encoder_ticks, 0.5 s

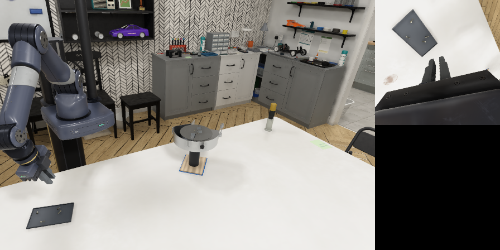R joints 36 55 73 13 71 -87, 458 -236 177, -12 35 -93, -67 66 33, 12. Torso joints 585. Base. Camera 1276 -364 776, -64 61 -46, 67 74 5
2463,2672,2879,2198,2852,1061,12,585,0,0,2048

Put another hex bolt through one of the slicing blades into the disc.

2526,2776,2775,2276,2952,1446,12,586,0,0,2048
